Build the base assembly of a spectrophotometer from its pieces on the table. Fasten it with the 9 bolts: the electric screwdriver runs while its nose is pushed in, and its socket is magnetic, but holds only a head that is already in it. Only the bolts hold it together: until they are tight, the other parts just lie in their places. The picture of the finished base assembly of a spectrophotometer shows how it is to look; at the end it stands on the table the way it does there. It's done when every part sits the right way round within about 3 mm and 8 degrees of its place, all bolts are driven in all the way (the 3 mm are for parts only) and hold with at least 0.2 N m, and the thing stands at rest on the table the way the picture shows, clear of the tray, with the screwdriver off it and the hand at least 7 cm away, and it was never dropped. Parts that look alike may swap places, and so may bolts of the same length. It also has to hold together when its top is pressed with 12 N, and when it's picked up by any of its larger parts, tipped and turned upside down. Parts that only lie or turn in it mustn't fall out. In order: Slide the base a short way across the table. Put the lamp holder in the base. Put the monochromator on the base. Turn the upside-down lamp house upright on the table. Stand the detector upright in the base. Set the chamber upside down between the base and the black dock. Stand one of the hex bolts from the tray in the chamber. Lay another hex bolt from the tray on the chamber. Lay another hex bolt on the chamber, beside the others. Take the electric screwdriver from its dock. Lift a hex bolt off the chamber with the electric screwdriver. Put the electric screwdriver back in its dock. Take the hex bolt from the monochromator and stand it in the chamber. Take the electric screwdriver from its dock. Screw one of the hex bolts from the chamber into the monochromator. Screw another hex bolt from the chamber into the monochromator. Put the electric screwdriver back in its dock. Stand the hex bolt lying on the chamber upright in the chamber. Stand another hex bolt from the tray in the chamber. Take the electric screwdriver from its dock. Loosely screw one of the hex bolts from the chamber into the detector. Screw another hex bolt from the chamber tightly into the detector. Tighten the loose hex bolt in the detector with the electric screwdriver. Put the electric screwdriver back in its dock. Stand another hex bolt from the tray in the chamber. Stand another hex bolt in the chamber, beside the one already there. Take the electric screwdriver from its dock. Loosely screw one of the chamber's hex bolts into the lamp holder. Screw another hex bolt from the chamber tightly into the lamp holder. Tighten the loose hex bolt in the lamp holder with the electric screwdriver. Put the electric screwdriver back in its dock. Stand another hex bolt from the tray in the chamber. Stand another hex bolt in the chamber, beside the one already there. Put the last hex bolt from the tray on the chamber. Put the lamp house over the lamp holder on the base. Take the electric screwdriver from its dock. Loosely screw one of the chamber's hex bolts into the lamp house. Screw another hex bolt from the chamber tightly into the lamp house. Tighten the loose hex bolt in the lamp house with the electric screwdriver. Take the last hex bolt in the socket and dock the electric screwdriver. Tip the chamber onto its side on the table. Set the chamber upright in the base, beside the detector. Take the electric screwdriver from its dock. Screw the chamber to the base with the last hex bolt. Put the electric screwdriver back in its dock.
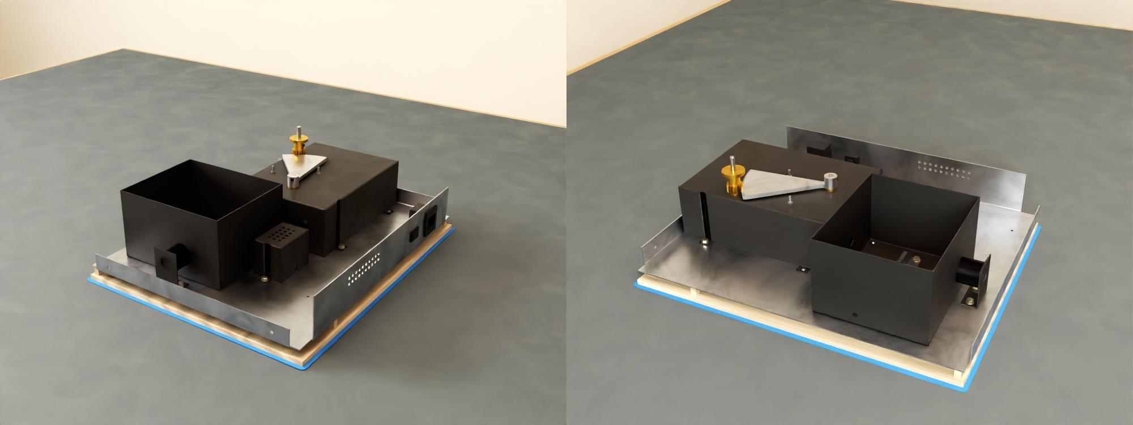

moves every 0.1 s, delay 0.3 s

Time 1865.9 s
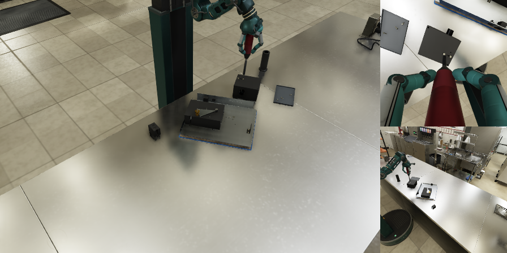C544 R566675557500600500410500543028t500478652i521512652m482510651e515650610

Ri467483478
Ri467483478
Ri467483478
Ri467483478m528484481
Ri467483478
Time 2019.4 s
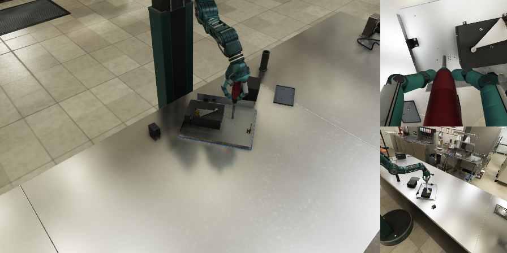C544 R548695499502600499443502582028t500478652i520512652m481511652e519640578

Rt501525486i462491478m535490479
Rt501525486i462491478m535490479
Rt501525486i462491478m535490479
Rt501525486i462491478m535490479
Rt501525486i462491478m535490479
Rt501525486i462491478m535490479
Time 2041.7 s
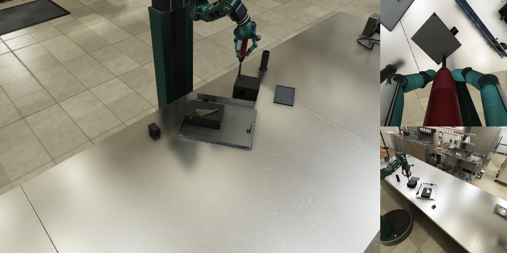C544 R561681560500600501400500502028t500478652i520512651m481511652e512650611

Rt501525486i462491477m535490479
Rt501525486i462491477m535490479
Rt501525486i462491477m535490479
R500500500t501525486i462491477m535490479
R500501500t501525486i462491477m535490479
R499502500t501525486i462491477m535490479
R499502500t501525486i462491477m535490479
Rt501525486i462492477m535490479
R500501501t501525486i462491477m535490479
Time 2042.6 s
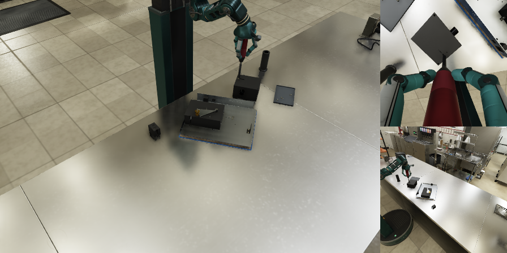C544 R561681560500600501400500502028t500478652i520512651m481511652e512650612

Rt501525486i462491477m535491479
Rt501525486i462492478m535491479
R500501500t501525486i462492478m535491479
Rt501525487i462492478m535491479
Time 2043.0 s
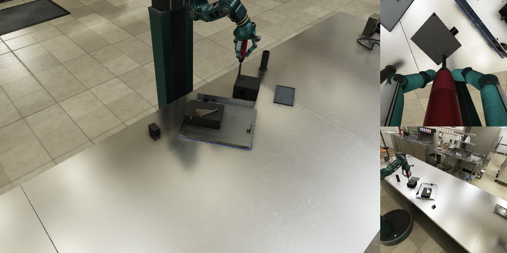C544 R561681560501600501400501502028t500478652i520512651m481511652e512650612

Rt501525487i462492478m535491479
Rt501525487i462492478m535491479
Rt501525487i462492478m535491479
Rt501525487i462492478m535491479
Rt501525487i462492478m535491479
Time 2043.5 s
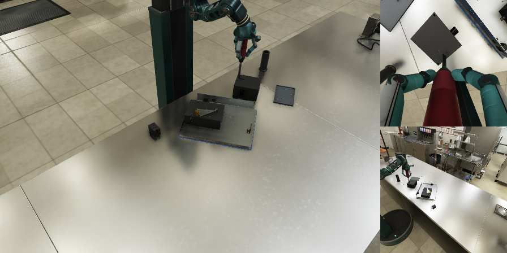C544 R561681560501600501400501502028t500478652i520512651m481511652e512650612

R499501501t501525487i462492478m535491480
R498500501t501525487i462492478m535491480
R497500501t501525487i462492478m535491479
R497500501t501525486i461491477m535491479
R497500501t501525486i461491477m535491479
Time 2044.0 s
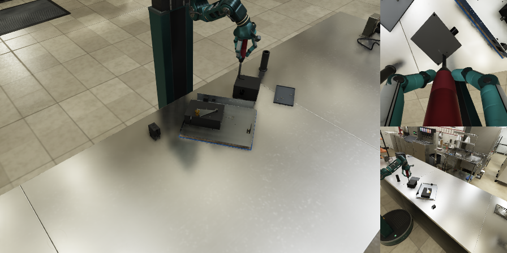C544 R561681560501600501400501502028t500478652i520512651m481511652e512650612

R497500501t501525486i462492477m535491479
Rt501525487i462492478m534491479
R498500500t501525486i462491477m534491479
Rt501525486i461491477m534491479
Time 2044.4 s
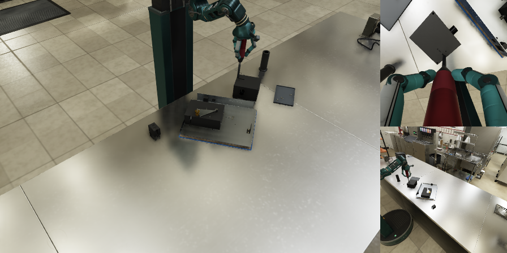C544 R559681560501600501400501502028t500478652i520512651m481511652e511651613

Rt501525487i461491477m534491480
Rt501525486i461491477m534491479
Rt501525486i462491477m534491479
Rt501525486i462491477m534491479
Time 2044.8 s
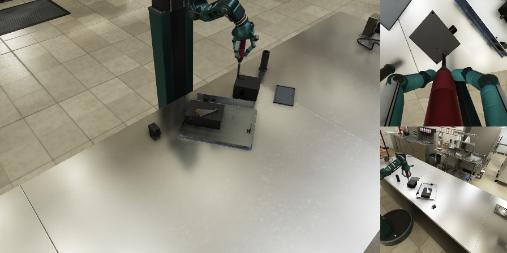C544 R559681560501600501400501502028t500478652i520512651m481511652e511651613

Rt501525487i461491477m534491480
Rt501525487i461491477m534491480
Rt501525486i461491477m534491479
Rt501525486i462491477m534491479
Rt501525486i462491477m534491479
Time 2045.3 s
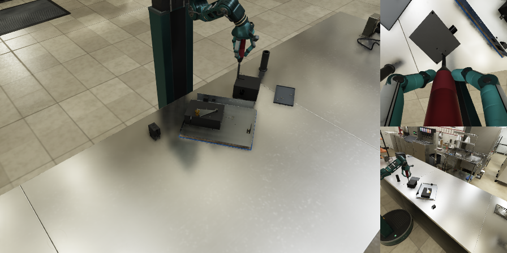C544 R559681560501600501400501502028t500478652i520512651m481511652e511651613

Rt501525487i461491477m534491480
Rt501525487i461491477m534491480
Rt501525487i461491477m534491480
Rt501525486i462491477m534491479
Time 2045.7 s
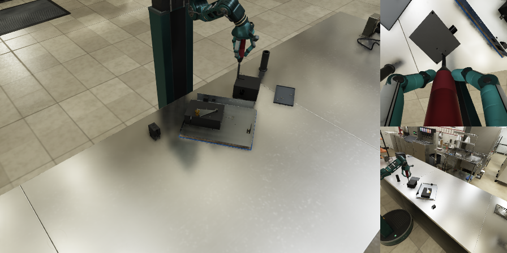C544 R559682560501600501400501502028t500478652i520512651m481511652e511651613

Rt501525486i462491477m534491479
Rt501525487i461491477m534491480
Rt501525487i461491477m534491480
Rt501525487i462491477m534491480
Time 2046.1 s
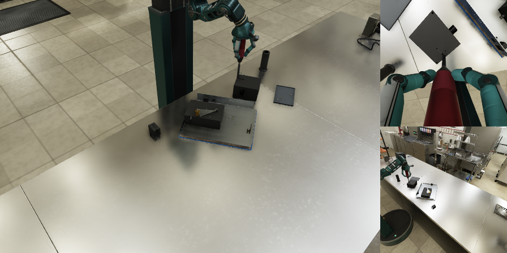C544 R559682560501600501400501502028t500478652i520512651m481511652e511651613

Rt501525486i462491477m534491479
Rt501525487i461491477m534491480
Rt501525487i461491477m534491480
R500501500t501525487i462491477m534491480
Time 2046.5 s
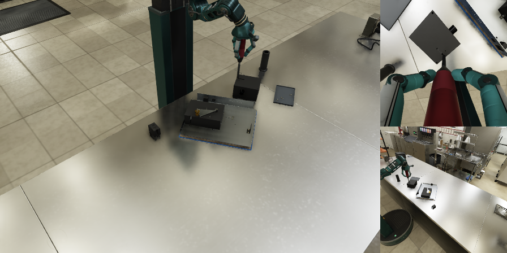C544 R559681560501600501400501502028t500478652i520512651m481511652e511651613

R500503500t501525486i462491477m534491479
R500504501t501525486i462491477m534491479
Rt501525487i462491478m534491480
Rt501525487i462492478m534491480
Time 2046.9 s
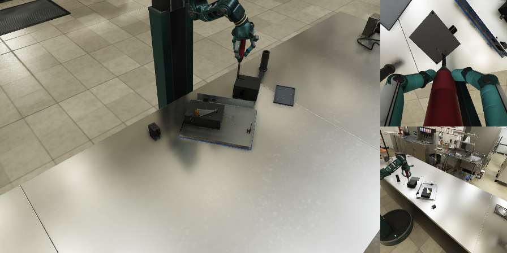C544 R559682560501600501400501502028t500478652i520512651m481511652e511650613

Rt501525487i462492478m534491480
Rt501525487i462491478m534491480
R499501500t501525487i462491478m534491480
Rt501525487i462491478m534491480
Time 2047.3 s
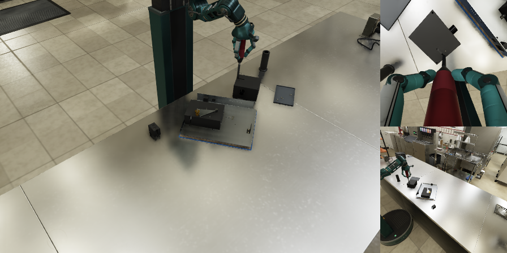C544 R559682561501600501400501502028t500478652i520512651m481511652e511651613

Rt501525487i462491478m534491480
R501501500t501525487i462491478m534491480
R502500499t501525487i462491478m534491480
R504499499t501525487i462492478m534491480
R504498499t501525487i462491478m534491480
R503496499t501525487i462492478m534491480
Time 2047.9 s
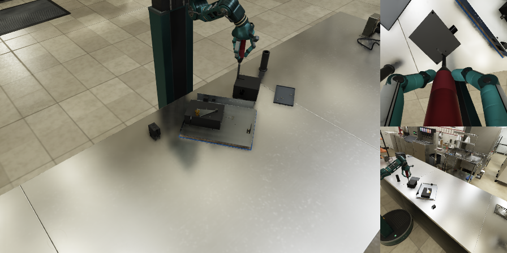C544 R559682560501600501400501502028t500478652i520512651m481511652e511651613

R501493499t501525487i462491478m534491480
R500490500t501525487i462491478m534491480
R498489501t501525487i462491477m534491480
R495488498t501525487i462491477m534491480
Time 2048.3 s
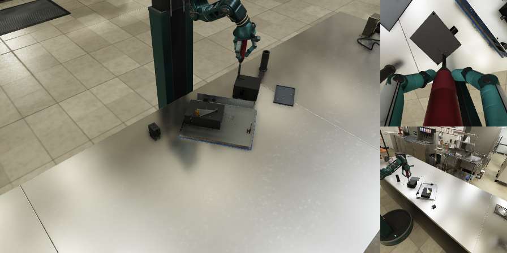C544 R560681560500600501400500502028t500478652i520512651m481511652e512650612

R491486494t501525487i462491478m534491480
R491488493t501525487i462491478m534491480
Rt501525487i462491478m534491480
Rt501525487i462491477m534491480
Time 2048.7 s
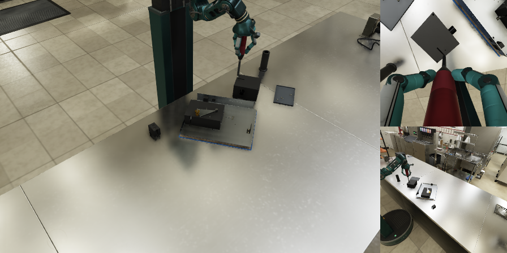C544 R558676559501600501400501502028t500478652i520512651m481511652e513650610

Rt501525487i462491477m534491480
Rt501525487i462491478m534491480
Rt501525487i462491478m534491480
Rt501525487i462491478m534491480
